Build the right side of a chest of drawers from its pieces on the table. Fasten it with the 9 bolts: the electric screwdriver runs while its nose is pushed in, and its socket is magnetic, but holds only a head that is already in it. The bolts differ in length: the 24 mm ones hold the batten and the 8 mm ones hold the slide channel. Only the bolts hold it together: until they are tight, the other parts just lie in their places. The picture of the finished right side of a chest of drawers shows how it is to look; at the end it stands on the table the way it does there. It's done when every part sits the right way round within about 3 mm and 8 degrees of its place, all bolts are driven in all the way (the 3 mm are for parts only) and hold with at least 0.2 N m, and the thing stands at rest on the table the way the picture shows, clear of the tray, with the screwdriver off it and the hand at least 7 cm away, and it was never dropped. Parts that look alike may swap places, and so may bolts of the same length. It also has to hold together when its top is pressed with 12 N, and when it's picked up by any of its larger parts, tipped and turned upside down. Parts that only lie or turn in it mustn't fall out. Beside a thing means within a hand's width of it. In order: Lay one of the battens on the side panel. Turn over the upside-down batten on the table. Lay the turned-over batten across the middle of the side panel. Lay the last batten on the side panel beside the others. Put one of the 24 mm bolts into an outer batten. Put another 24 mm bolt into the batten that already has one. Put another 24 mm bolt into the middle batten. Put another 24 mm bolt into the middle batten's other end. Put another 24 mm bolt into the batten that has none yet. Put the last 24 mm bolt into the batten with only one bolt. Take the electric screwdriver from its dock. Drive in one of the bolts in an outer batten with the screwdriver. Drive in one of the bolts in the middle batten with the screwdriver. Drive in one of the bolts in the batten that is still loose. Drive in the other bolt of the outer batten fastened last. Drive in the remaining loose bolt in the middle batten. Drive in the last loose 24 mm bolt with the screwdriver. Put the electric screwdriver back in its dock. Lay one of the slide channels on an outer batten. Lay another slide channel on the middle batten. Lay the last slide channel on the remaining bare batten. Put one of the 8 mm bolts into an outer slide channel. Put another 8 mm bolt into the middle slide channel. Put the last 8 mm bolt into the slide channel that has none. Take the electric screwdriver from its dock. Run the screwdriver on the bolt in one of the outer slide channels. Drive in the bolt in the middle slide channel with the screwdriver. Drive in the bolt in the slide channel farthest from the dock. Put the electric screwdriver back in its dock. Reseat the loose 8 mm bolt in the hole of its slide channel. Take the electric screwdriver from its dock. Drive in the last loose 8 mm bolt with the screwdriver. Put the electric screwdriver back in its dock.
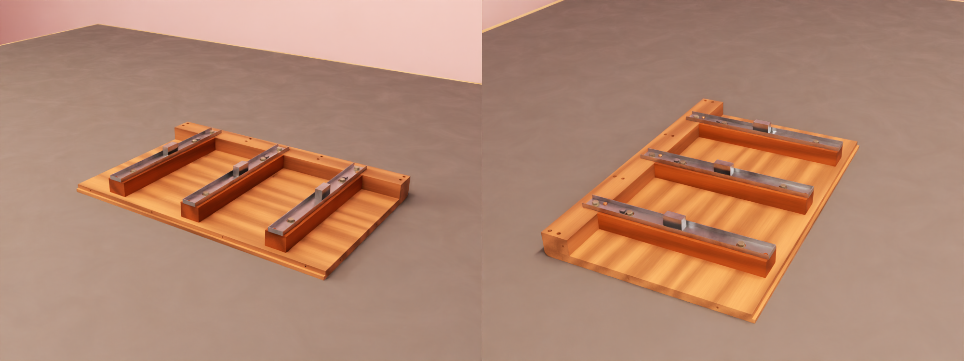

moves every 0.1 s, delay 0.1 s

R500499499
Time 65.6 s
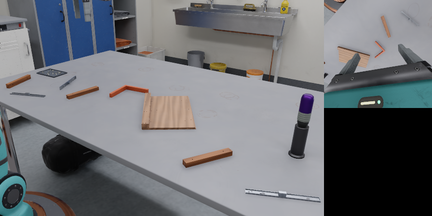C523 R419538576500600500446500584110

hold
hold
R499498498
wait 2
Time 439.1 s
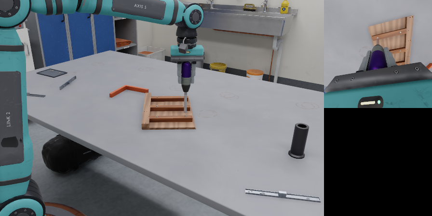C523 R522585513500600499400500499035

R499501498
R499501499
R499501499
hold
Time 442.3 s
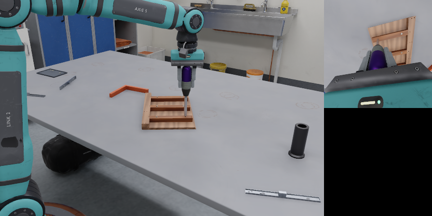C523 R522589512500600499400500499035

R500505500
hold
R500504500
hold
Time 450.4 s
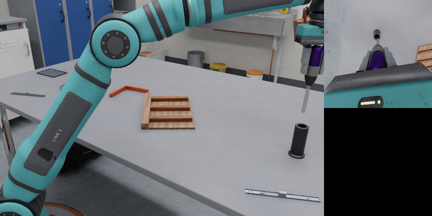C523 R604559455499600500400499500035

R499504500
hold
hold
hold
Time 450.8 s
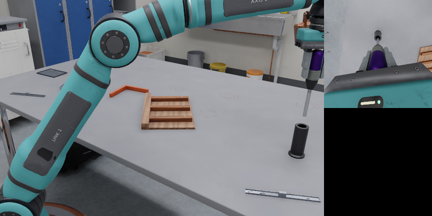C523 R605561455499600499400499500035

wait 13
R499500501
R499502502
R499508503501500499500
R499512503
R498517502
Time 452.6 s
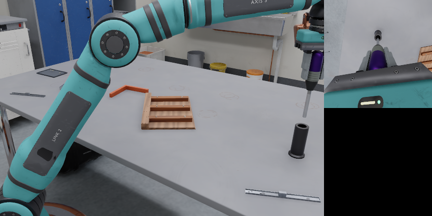C523 R605562455499600499400499500035

R499519501
R498524501
R499528500
R499532500
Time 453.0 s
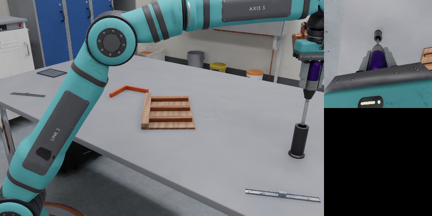C523 R605570456500600500400500500035

R499533500
R498533500
R498533499
R498530499
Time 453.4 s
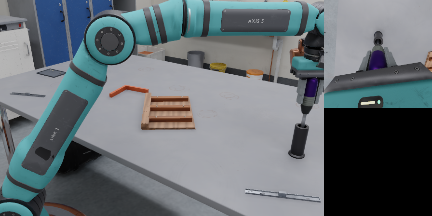C523 R605583456500600500400500500035

R499526499
R499517500
R499508501
hold
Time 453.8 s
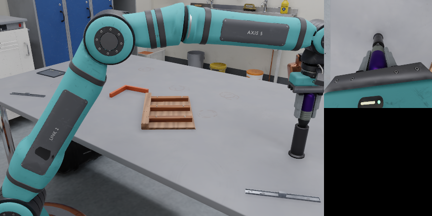C523 R605592455500600500400500499035

R500501501500500499527
hold
hold
hold
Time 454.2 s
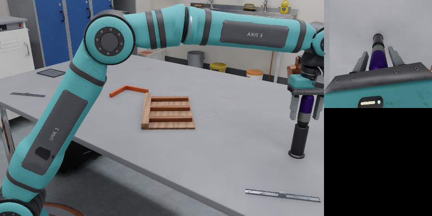C523 R605594455500600500400500499058

hold
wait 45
R499496501
R499491501
R499480501
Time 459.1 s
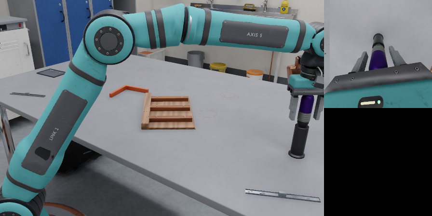C523 R605594455500600500400500499062

R499466501
R499454501
R498446500
R497448498
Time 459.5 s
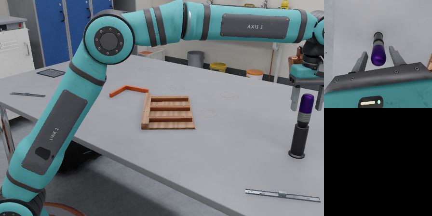C523 R605584456500600500400500499062

R496456496
R491475488500501500500
R484497478500503501500
R477515466500504500500
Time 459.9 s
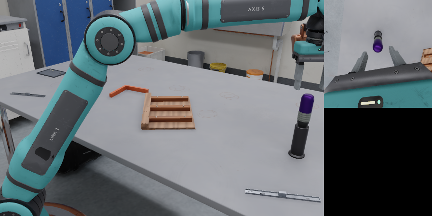C523 R604569454501600500400501500062

R472526458499505500470
R470531454499505500500
R470533453499506500500
R471534453500506500500
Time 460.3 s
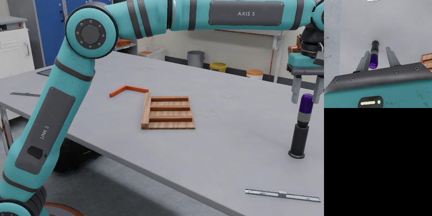C523 R597575443500600500400500504045

R471533453500506500500
R471532453500505500500
R472532453499505500500
R473533455499505500500
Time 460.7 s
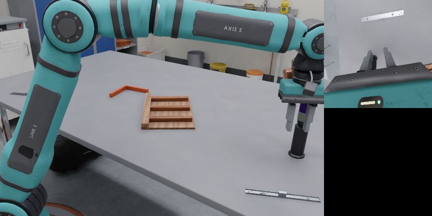C523 R586589425500600500401500512032

R475536460499505500500
R480536470
R487536482500502500500
R493529493
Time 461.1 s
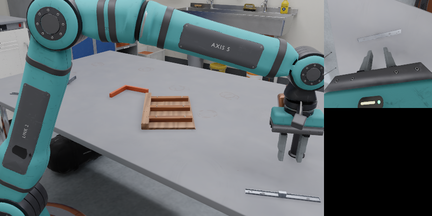C523 R578602410500600499402500518032

R497520498
hold
R499501500
R499499500
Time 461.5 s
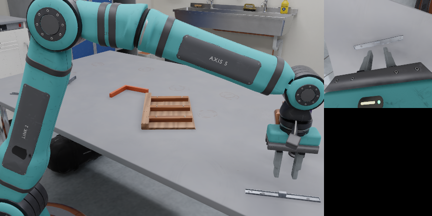C523 R576611408500600499402500518032

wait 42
R499499500
R499501499
R499506498
R499512497499501500500
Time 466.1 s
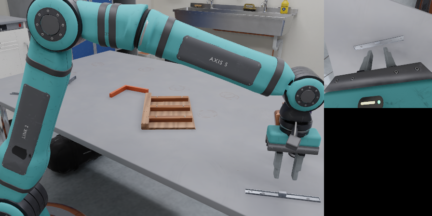C523 R576611408500600499402500518032

R498517496
R498518497
R498518498500501500500
R498517499
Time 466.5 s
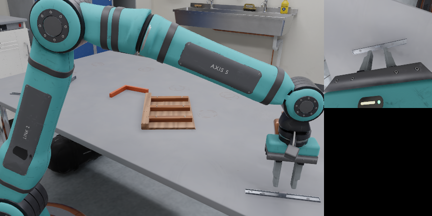C523 R576617407500600499402500519032

R498515500
R498510500
R499505501
hold
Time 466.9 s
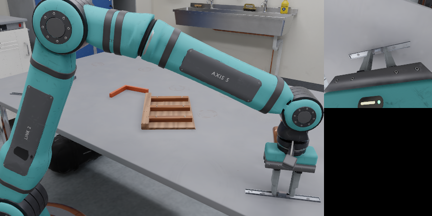C523 R576623407499600499402500520032

R499500500
R499499500500500499468
hold
hold
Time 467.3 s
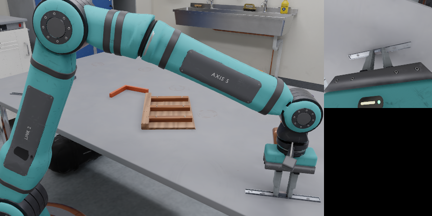C523 R576623407500600499402500520017

R499498500500500500500
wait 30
R499497501
R499494501
R498487501
R497476502
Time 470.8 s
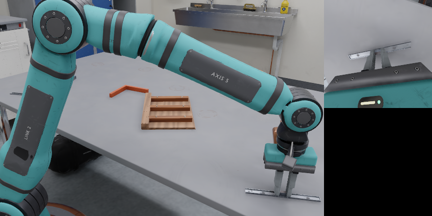C523 R576623407500600499402500520017

R494469506
R487470517500499500500
R478478529500498500500
R470487542500497500500
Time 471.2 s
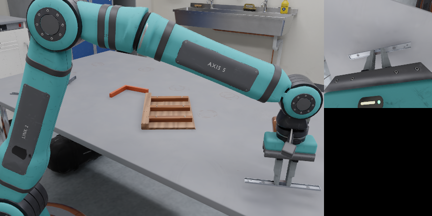C523 R574614409500600499402500520017

R466493549
R463495552501497500500
R463496553
R463495554501497500500
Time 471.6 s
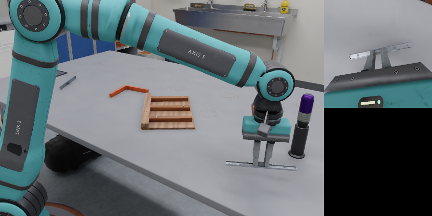C523 R564611424500600498401500517017

R464496555501497500500
R464496554501497500500
R464496553501497501500
R465495552501497501500
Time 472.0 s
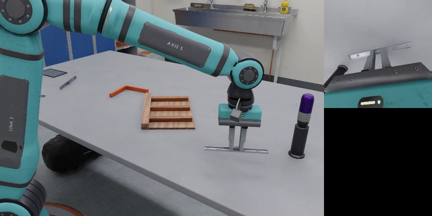C523 R551610443500600499401501513017

R465494552
R465495552501497500500
R464494553
R464495553501497500500
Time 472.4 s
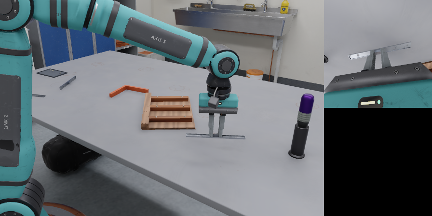C523 R541609459500600499401500510017

R464495554501497500500
R464496553501497500500
R465496553501497500500
R465495553
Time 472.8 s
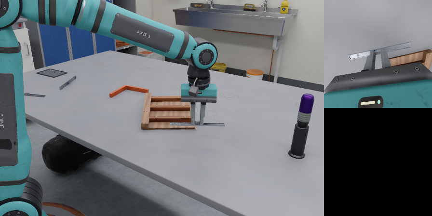C523 R527608480500600499400500506017

R465495554501497501500
R464494554
R465495552502497500500
R470498545
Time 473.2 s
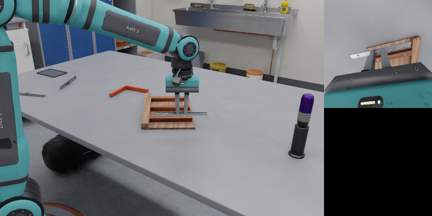C523 R517607496500600500400500503017

R477504535501498500500
R486513522
R493519511
R497517503
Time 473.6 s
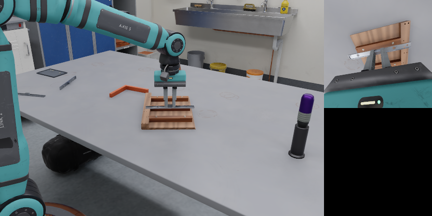C523 R507607511500600500400500501017

R499511499
hold
R500501499
hold
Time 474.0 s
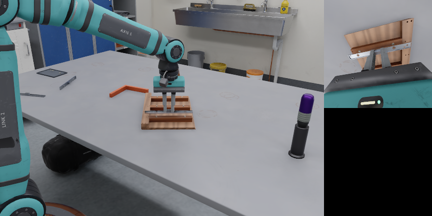C523 R506613513500600501400500500017

hold
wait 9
R499500499
R498504497499500500500
R497507496
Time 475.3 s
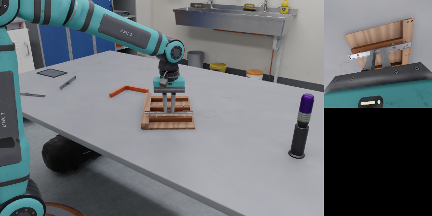C523 R506614513500600501400500500017

R497507497
R498505498
R499503499
R500502499
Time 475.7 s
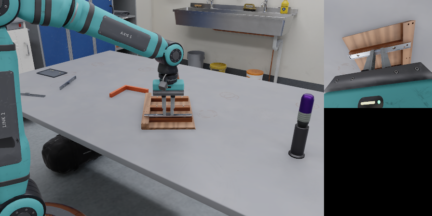C523 R506616512500600500400500500017

hold
hold
R499499500
hold
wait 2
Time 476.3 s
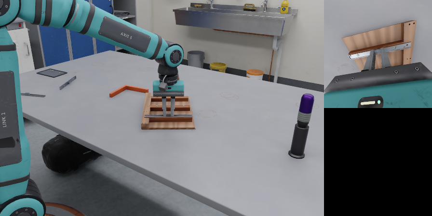C523 R506617512500600500400500501017

R499499500500500500500
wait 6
R499499499500500500515
R499499499500500500513
hold
hold
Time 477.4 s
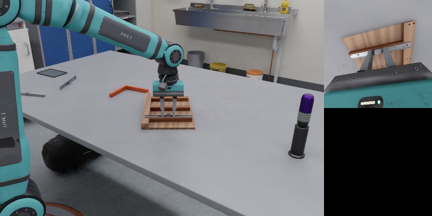C523 R506617512500600499400500501030

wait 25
R499497500
R499493500
R498486500
R497476500
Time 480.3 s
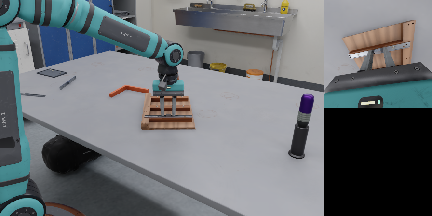C523 R506616512500600499400500501030

R490470503
R477473509500501500500
R464481515
R452489521500502500500
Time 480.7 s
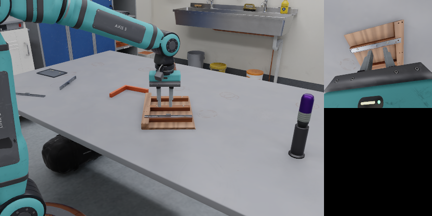C523 R503608513500600499400500501030

R446495525500502500505
R442498527
R441499528500502500497
R441499526
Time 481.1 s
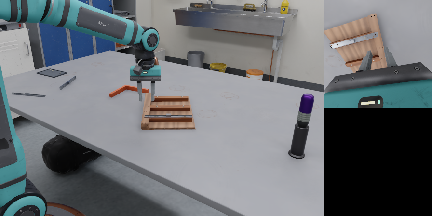C523 R485605521501600499400501503035

R441498525501502501500
R441497524501502501500
R441497524501502501500
R441499525500502501500
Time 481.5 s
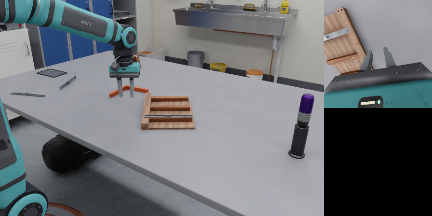C523 R465605531501600499400501505032

R441500526500502501500
R440500527500502501500
R439500526501502501500
R439500526501502501500
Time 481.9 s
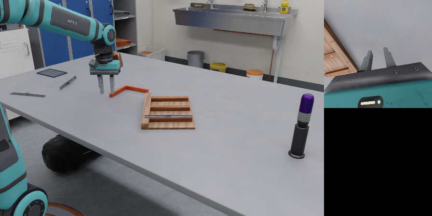C523 R445605540501600499400501508032

R439500526501502501500
R440499526500502501500
R440499526500502501500
R440499526501502501500
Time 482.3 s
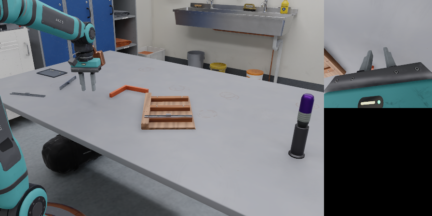C523 R422605551501600499401501510032

R440498526501502501500
R440498526501502501500
R440497526500502501500
R440498526500502501500
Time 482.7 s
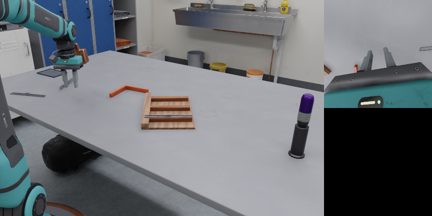C523 R401605560501600499401501513032

R440498527500502501500
R440499526500502501500
R440499525501502501500
R441499524501502501500
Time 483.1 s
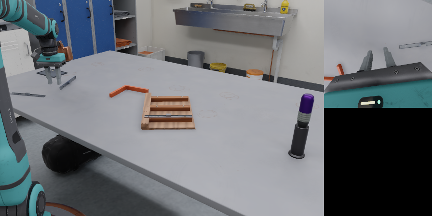C523 R380604570501600499401501515032

R442498525501502501500
R441499526500502501500
R443500526500502501500
R448502523500502501500
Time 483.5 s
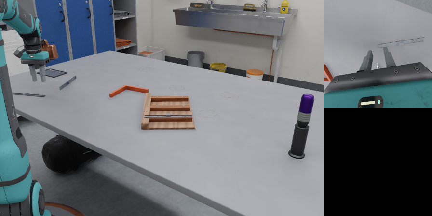C523 R360604579501600499402501517032

R459505518
R473511511
R486515505
R495515501
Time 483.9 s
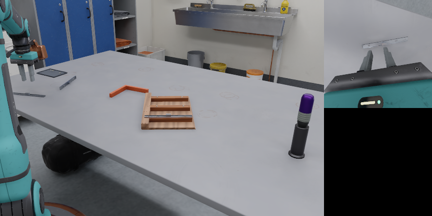C523 R347607585500600499402500519032

R499510500
R500504500
hold
hold
